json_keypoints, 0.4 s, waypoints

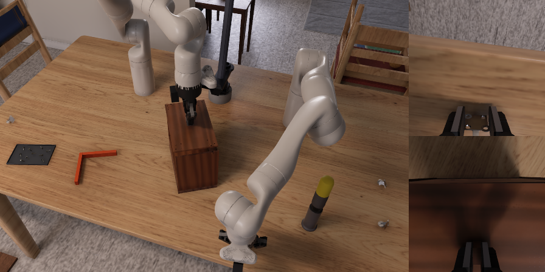R 403 14 232, -1 0 -100, 87 49 -1, 7. L 652 266 31, -30 4 -95, 11 -99 -8, 24. Camera 1150 309 967, -67 -22 -71, -32 95 1
{"right": {"points": [403.8, 14.8, 352.2, 391.0, 7.7, 232.4, 414.6, 21.2, 232.1]}, "left": {"points": [688.4, 261.7, 145.7, 654.6, 244.6, 29.7, 649.9, 288.2, 33.1]}}

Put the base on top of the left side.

{"right": {"points": [403.0, 15.6, 344.2, 393.5, 11.5, 224.3, 410.8, 21.4, 224.2]}, "left": {"points": [688.8, 262.4, 145.6, 654.1, 249.6, 30.2, 650.4, 283.5, 32.6]}}
